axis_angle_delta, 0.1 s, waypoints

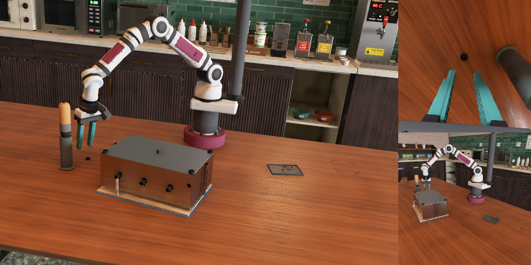R 316 -374 815, -10 -18 -98, 87 -50 0, 32. Camera 1500 181 1355, -93 -13 -35, -16 98 8

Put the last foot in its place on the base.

position: 0.3 1.0 -2.9; rotation: 0.95 -0.23 -0.19 0.8; gripper: 2.3
